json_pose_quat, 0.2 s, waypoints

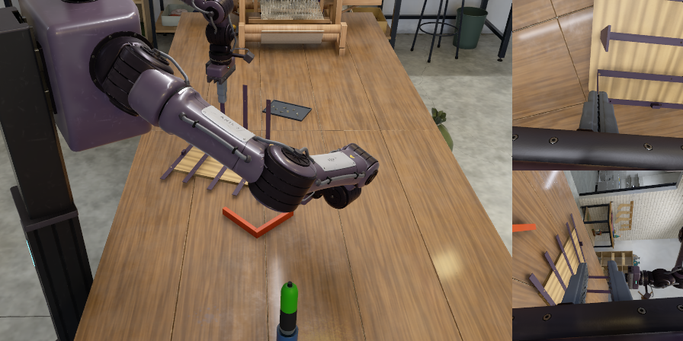R 382 -160 922, -34 92 -17, -6 16 99, 25. L 479 263 903, 0 0 -100, -77 -63 0, 1. Base. Camera -184 -1063 1655, 42 71 -57, 86 -51 0
{"right": {"position": [0.382, -0.160, 0.922], "rotation": [0.114, 0.134, -0.752, -0.635], "gripper": 0.025}, "left": {"position": [0.479, 0.263, 0.903], "rotation": [0.001, -0.904, 0.427, 0.001], "gripper": 0.001}, "base": [0.000, 0.000, 0.000]}

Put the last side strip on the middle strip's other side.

{"right": {"position": [0.382, -0.161, 0.922], "rotation": [0.113, 0.135, -0.752, -0.635]}, "left": {"position": [0.479, 0.263, 0.895], "rotation": [-0.001, -0.901, 0.434, 0.000], "gripper": 0.000}, "base": [0.000, 0.000, -0.001]}
